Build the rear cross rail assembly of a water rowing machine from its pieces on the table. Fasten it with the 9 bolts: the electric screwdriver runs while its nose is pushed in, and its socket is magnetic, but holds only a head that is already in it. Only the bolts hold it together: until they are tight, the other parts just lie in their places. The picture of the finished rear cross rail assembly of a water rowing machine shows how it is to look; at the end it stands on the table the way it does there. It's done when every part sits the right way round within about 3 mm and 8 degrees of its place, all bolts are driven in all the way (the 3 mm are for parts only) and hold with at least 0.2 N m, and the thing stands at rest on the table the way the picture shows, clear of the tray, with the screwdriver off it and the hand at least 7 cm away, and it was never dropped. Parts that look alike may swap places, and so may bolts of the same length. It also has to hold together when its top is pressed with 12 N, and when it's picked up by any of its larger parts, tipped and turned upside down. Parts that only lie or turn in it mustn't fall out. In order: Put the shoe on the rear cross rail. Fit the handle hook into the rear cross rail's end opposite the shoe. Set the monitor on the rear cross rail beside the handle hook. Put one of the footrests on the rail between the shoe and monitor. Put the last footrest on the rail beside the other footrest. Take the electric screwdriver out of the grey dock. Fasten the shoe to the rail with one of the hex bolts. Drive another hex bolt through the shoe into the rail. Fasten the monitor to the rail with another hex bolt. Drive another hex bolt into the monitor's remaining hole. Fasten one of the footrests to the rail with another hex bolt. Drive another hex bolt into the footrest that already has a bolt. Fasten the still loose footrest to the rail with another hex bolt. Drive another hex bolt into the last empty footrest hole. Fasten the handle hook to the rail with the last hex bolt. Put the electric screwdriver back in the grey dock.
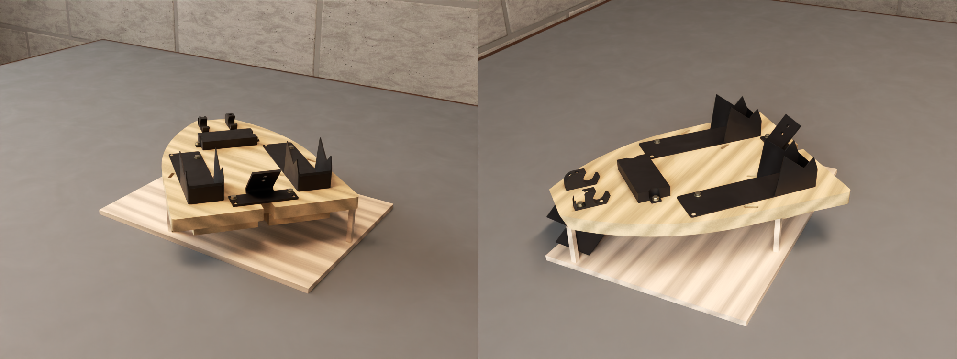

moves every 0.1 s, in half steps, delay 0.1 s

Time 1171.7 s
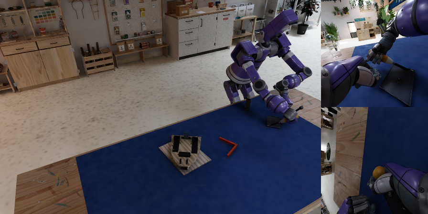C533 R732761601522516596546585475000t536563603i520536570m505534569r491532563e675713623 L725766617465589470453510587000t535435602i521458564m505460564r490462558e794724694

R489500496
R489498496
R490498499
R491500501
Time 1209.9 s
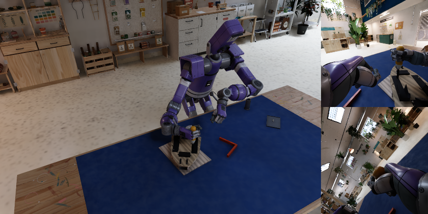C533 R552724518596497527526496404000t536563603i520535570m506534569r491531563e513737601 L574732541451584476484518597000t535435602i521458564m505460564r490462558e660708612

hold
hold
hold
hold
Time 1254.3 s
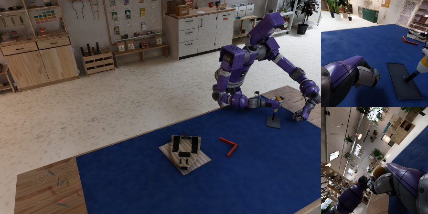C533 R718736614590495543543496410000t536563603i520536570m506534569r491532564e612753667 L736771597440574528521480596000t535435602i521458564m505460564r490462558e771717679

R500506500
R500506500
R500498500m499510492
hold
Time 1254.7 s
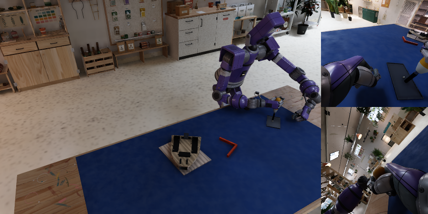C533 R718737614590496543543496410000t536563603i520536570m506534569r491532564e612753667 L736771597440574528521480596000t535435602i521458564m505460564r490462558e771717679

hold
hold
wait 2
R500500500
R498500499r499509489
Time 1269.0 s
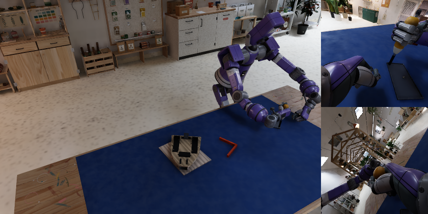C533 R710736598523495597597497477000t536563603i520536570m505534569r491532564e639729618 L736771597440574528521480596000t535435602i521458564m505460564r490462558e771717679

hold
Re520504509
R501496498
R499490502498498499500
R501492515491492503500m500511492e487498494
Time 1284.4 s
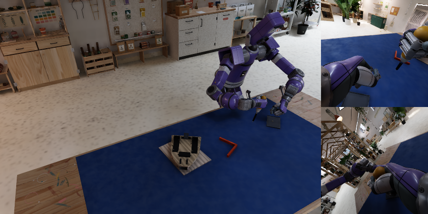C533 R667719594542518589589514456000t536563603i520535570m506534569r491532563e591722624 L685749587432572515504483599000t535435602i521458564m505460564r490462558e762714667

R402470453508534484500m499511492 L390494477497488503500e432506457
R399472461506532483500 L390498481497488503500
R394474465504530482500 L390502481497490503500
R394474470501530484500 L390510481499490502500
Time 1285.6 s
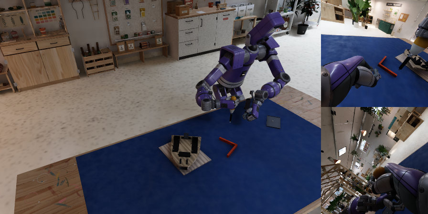C533 R621706576582495557557495418000t536563603i520535570m505534569r491532563e573719642 L636752577427569501488486598000t535435602i521458564m505460564r490462558e726714649

hold
Rr499509490
R500500500501500503500 B500498500
B500494500
R500498500499500502500 B500490500
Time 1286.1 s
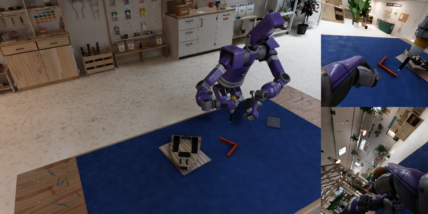C533 R621706576582495558558496418000t536563603i520535570m506534569r491532563e573719641 L636752577427569501488486598000t535435602i521458564m505460564r490462558e726714649

B500485500
B500481500
B500477500
Rm500510492 B500474500
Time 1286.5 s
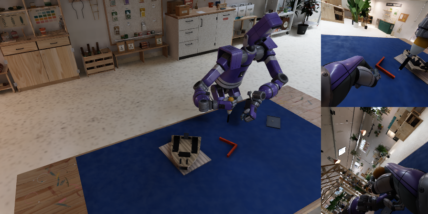C533 R615706573582496558558496418000t536563603i520535570m506534569r491532563e567719639 L630752574427569501488486598000t535435602i521458564m505460564r490462558e721714647

Rr500509490 B500470501
B500467501
R498500499 B500465500
B500464500
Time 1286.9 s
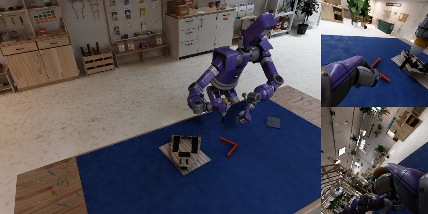C533 R604706568581496558558496418000t536563603i520535570m506534569r491532563e556719633 L618752568427569501488486598000t535435602i521458564m505460564r490462558e710714642

B500462500
Rm499510492 B500460500
B500460500
B500460501
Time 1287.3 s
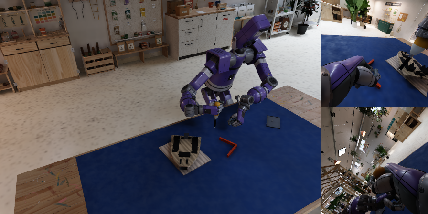C533 R589706561581496558558496418000t536563603i520535570m505534569r491532563e543719627 L604752561427569501488486598000t535435602i521458564m505460564r490462558e696714635

B500461501
B500462500
Rr499509490 B500465500
B500467500
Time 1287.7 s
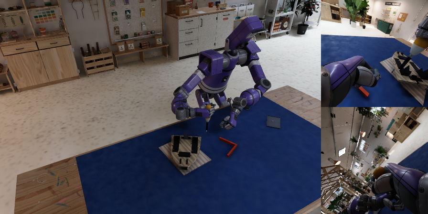C533 R575706553581496558558496418000t536563603i520535570m505534569r491532564e528719619 L589752554427569501488486598000t535435602i521458564m505460564r490462558e681714628

Rm500510491 B499469500
B499472500
B500476500
B500479500
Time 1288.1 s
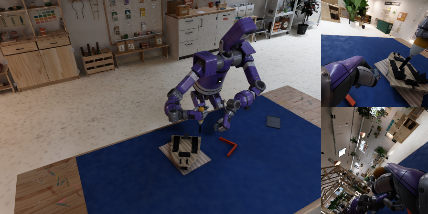C533 R563706548581495558558496418000t536563603i520535570m505534569r491532564e516719614 L578752549427569501488486598000t535435602i521458564m505460564r490462558e669714622

Rm501511492 B500483500
B500488501
B500492501
hold
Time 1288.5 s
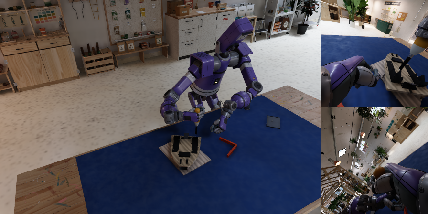C533 R558706545581495558558496419000t536563603i520535570m506534569r491532564e509719610 L572752546427569501488486598000t535435602i521458564m505460564r490462558e663714619

hold
hold
hold
hold
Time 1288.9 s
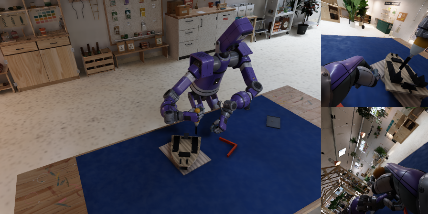C533 R558706545581496558558496419000t536563603i520535570m506534569r491532564e509719610 L572752546427569501488486598000t535435602i521458564m505460564r490462558e662714619

hold
Rm500510491
hold
hold
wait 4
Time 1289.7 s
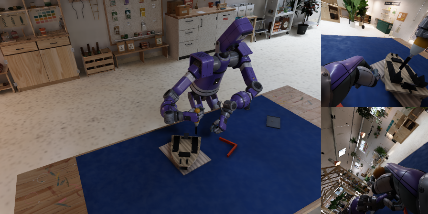C533 R558706545581496558558496419000t536563603i520535570m506534569r491532564e509719610 L572752546427569501488486598000t535435602i521458564m505460564r490462558e662714619

hold
hold
Rm499511492
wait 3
R504504501
R509512505
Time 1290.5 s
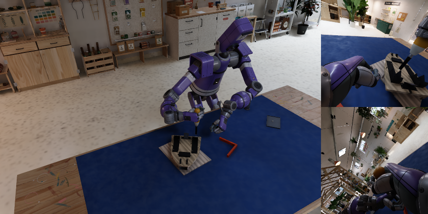C533 R558706545581496558558496419000t536563603i520535570m505534570r491532564e509719610 L572752546427569501488486598000t535435602i521458564m505460564r490462558e662714619

R511522506499500502500m500510491
R508532502
R502536501m501510491
R499538502
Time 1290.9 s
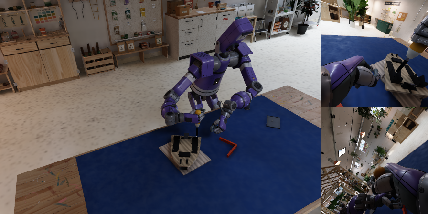C533 R559711546581496558558496419000t536563603i520535570m505534569r491532564e510721611 L572752546427569501488486598000t535435602i521458564m505460564r490462558e662714619

R499532502
R502526501
R504514501
R502506501
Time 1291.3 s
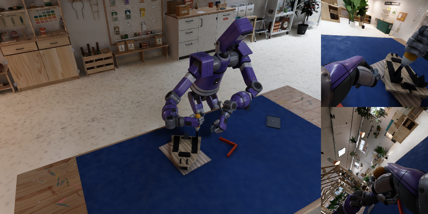C533 R559718546581496558558496419000t536563603i520535570m506534569r491532564e512723611 L572752546427569501488486598000t535435602i521458564m505460564r490462558e662714619

hold
hold
Rm500511492
hold
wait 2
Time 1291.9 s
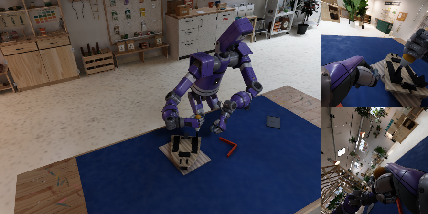C533 R560719546581496558558496419000t536563603i520535570m506534570r491532564e512724611 L572752546427569501488486598000t535435602i521458564m505460564r490462558e662714619

hold
hold
hold
Ri502509487
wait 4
Rr500509489
R500500500
R502504501
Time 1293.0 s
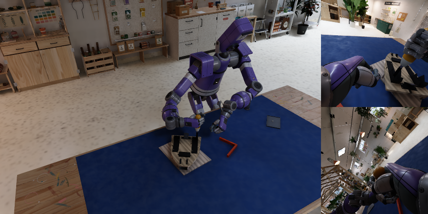C533 R560718546581496558558496419000t536563603i520536570m506534570r491532564e512724611 L572752546427569501488486598000t535435602i521458564m505460564r490462558e662714619

R503506499
R501508498
R500508500i501508487m499510491
R502510501
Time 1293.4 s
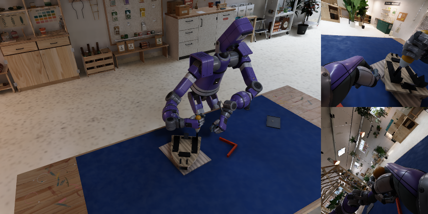C533 R560720546581496558558496419000t536563603i520536570m506534570r491532563e512724611 L572752546427569501488486598000t535435602i521458564m505460564r490462558e662714619

R500498500
hold
Rr499509490
hold
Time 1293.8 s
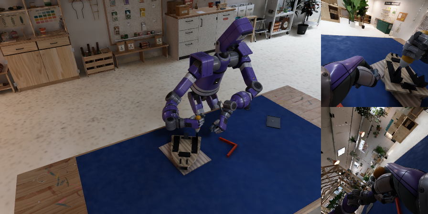C533 R560720546581496558558496419000t536563603i520535570m505534569r491532563e512724611 L572752546427569501488486598000t535435602i521458564m505460564r490462558e662714619

hold
Rm500510491
hold
hold
hold
hold
Rm501511492
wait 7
R502500501m500510491
hold
hold
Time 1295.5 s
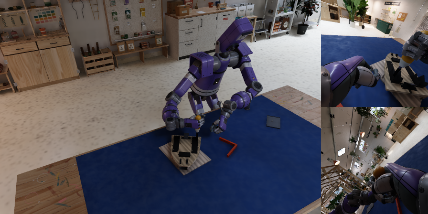C533 R560720546581496558558496419000t536563603i520536570m506534569r491532563e513724611 L572752546427569501488486598000t535435602i521458564m505460564r490462558e662714619

R500500500
hold
R502502501m499510492
hold
R502500501
R502500501
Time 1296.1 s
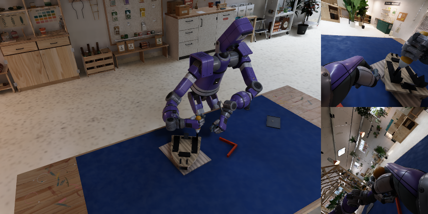C533 R560721546581496558558496419000t536563603i520536570m505534569r491532563e513724611 L572752546427569501488486598000t535435602i521458564m505460564r490462558e662714619

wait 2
R499500502
Rm500510492
R500500500
R500500500i501508487
R500502500
Rm501510491
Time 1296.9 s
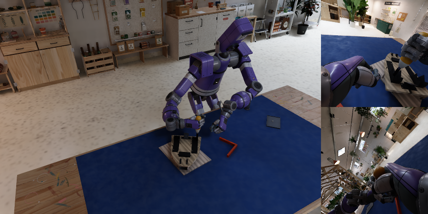C533 R560721546581496558558496419000t536563603i520536570m505534569r491532564e513724611 L572752546427569501488486598000t535435602i521458564m505460564r490462558e662714619

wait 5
R500502500
R500506500
R500510500
R500510500m500511492
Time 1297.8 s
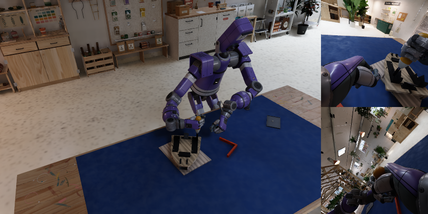C533 R560721546581496558558496419000t536563603i520536570m506534569r491532564e513725610 L572752546427569501488486598000t535435602i521458564m505460564r490462558e662714619

hold
hold
R500506500m499510492
R500508500
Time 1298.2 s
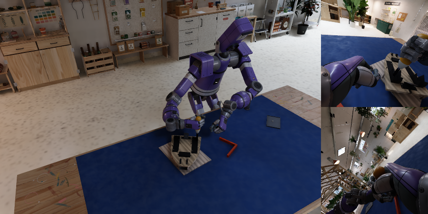C533 R560722546581497558558496419000t536563603i520536570m506534570r491532564e513725610 L572752546427569501488486598000t535435602i521458564m505460564r490462558e662714619

hold
hold
hold
Rm500510491
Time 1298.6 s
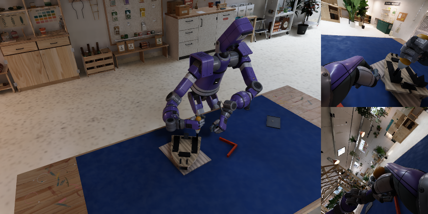C533 R560722546581497558558496419000t536563603i520536570m505534570r491532564e513725611 L572752546427569501488486598000t535435602i521458564m505460564r490462558e662714619

R498508499
hold
Rr499509490
hold
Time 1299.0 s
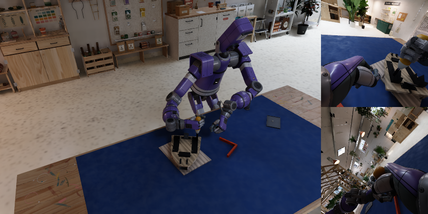C533 R560723546581497558558496419000t536563603i520536570m505534569r491532564e513725611 L572752546427569501488486598000t535435602i521458564m505460564r490462558e662714619

hold
R501508498
hold
hold
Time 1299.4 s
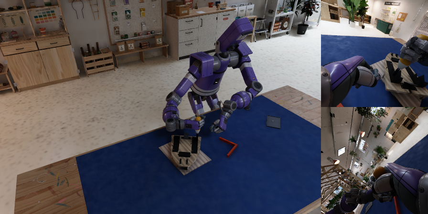C533 R560723546581497558558496419000t536563603i520536570m505534569r491532564e513725610 L572752546427569501488486598000t535435602i521458564m505460564r490462558e662714619

hold
hold
hold
hold
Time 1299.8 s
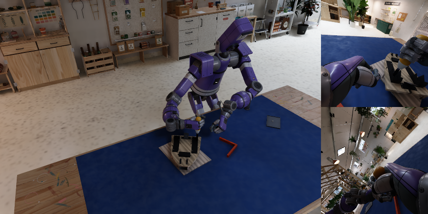C533 R560723546581497558558496419000t536563603i520536570m505534569r491532564e513725610 L572752546427569501488486598000t535435602i521458564m505460564r490462558e662714619

hold
hold
Re552546494
hold
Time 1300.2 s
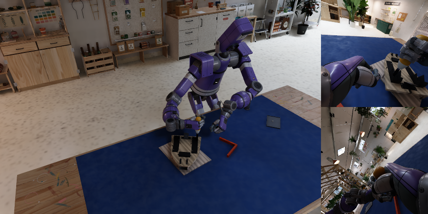C533 R560723546581497558558496419000t536563603i520536570m505534569r491532564e513725610 L572752546427569501488486598000t535435602i521458564m505460564r490462558e662714619

hold
R500506500
hold
hold
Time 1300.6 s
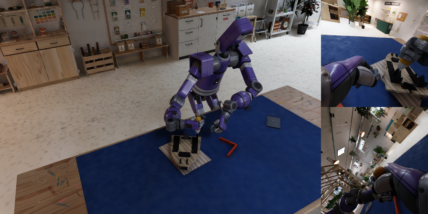C533 R560723546582497558558496418000t536563603i520536570m505534569r491532564e520730610 L572752546427569501488486598000t535435602i521458564m505460564r490462558e662714619

hold
R498508499
hold
hold
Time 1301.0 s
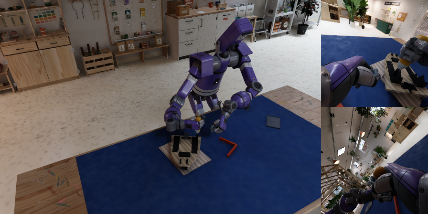C533 R560723546581497558558496418000t536563603i520536570m505534569r491532564e520730610 L572752546427569501488486598000t535435602i521458564m505460564r490462558e662714619

hold
hold
hold
hold
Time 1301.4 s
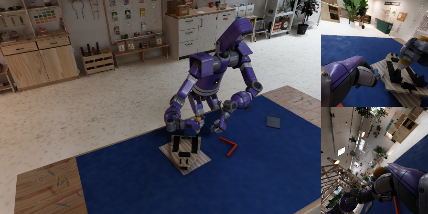C533 R560723546581497558558496419000t536563603i520536570m505534569r491532564e520730610 L572752546427569501488486598000t535435602i521458564m505460564r490462558e662714619

hold
R501508498
R501506498e517512499
R500500500
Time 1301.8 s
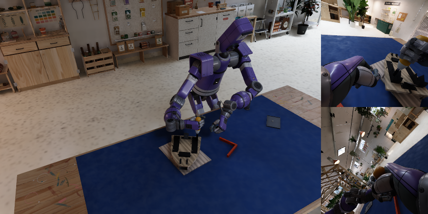C533 R560723546581497558558496419000t536563603i520535570m505534569r491532564e520730610 L572752546427569501488486598000t535435602i521458564m505460564r490462558e662714619

R500494500m501511492
R498494499
R498498499
R500506500
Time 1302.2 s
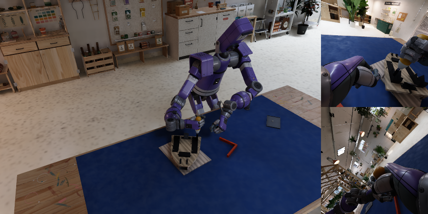C533 R560722546581497558558496419000t536563603i520535570m506534569r491532564e521732609 L572752546427569501488486598000t535435602i521458564m505460564r490462558e662714619

R500512500
R502512501
Rm500510492
R501508498
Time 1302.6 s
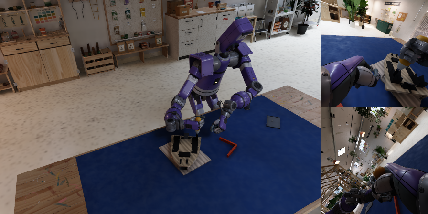C533 R560723546581497558558496419000t536563603i520535570m506534569r491532563e522732609 L572752546427569501488486598000t535435602i521458564m505460564r490462558e662714619

Rm499511492
Ri500508487
hold
hold
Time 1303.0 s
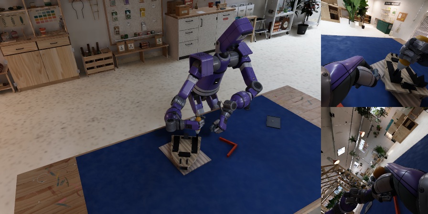C533 R560723546581497558558496419000t536563603i519535570m505534570r491532564e522732609 L572752546427569501488486598000t535435602i521458564m505460564r490462558e662714619

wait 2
Ri501508487
hold
R499506496503500499500m500510491r500509489
R496502492507500498500
R496498488509500497500
R495498484512500496500
R495498482514500496500r499509489
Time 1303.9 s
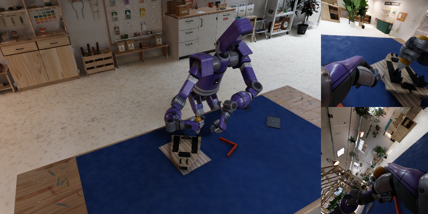C533 R560723545581494558558498418000t536563603i519535570m505534569r491532564e522731608 L572752546427569501488486598000t535435602i521458564m505460564r490462558e662714619

R495496482514500496500
R496496486509500497500
R497498491507500498500
R499496497
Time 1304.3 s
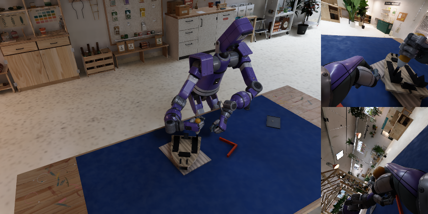C533 R559721541581487557558503418000t536563603i519535570m505534569r491532563e522729605 L572752546427569501488486598000t535435602i521458564m505460564r490462558e662714619

R501496504497500501500
R503494509493500502500
R504494512491500503500
R505496516488500504500i502508487
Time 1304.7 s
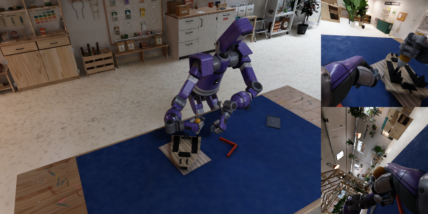C533 R559721541581487557558503419000t536563603i519535570m505534569r491532563e522730606 L572752546427569501488486598000t535435602i521458564m505460564r490462558e662714619

R505498518488500504500
R503498516489500503500
R504498512491500503500
hold
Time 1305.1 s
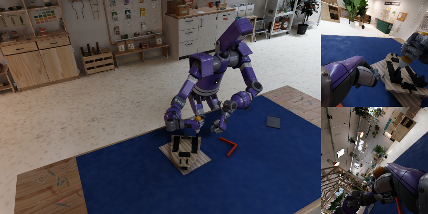C533 R560720545581494558558498418000t536563603i520535570m505534569r491532563e521731609 L572752546427569501488486598000t535435602i521458564m505460564r490462558e662714619

R501500503497500501500
hold
hold
hold
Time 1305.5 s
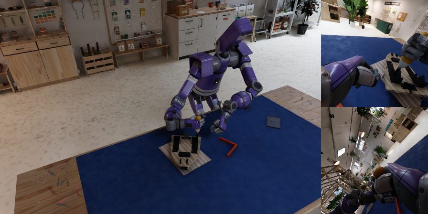C533 R560721546581496558558496418000t536563603i520535570m505534570r491532564e521732609 L572752546427569501488486598000t535435602i521458564m505460564r490462558e662714619

Rm500511492
Ri501508487
hold
hold
hold
hold
hold
Rr500509490
hold
hold
hold
hold
hold
hold
hold
Rr499509490
hold
hold
hold
hold
hold
Rm501510491
hold
hold
hold
Rm500510491
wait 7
Rm499510492
hold
hold
hold
hold
Ri501509487
hold
R499494502 L504500501
R499478502 L518498508
R501460503m500510492 L537496516501502498500
